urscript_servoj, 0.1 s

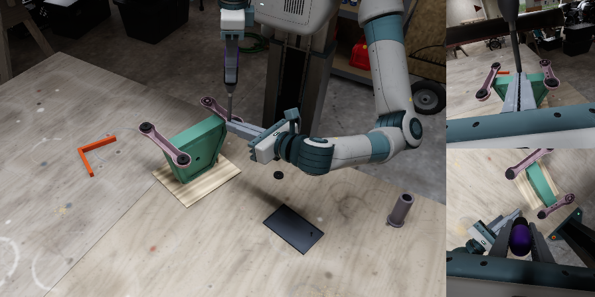R joints 110 6 -91 88 -71 92 -39, 561 75 437, 1 -1 -100, -86 -52 -1, 33. L joints 38 33 -29 92 -64 82 -67, 566 86 278, -22 -94 -26, -97 22 0, 2. Torso joints 772. Base. Camera 1258 484 976, -61 -37 -70, -53 85 0
servoj([1.9262, 0.1093, -1.5884, 1.5321, -1.2329, 1.6074, -0.6863]) # right
rq_move(189) # right
servoj([0.6572, 0.5690, -0.5123, 1.6095, -1.1134, 1.4309, -1.1636]) # left
rq_move(252) # left
set_torso([0.772])
set_base([0.000, 0.000, 0.0000])

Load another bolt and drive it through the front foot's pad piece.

servoj([1.9253, 0.1095, -1.5859, 1.5269, -1.2261, 1.6106, -0.6902]) # right
rq_move(209) # right
servoj([0.6564, 0.5696, -0.5121, 1.6108, -1.1143, 1.4290, -1.1622]) # left
rq_move(255) # left
set_base([0.000, 0.000, -0.0004])
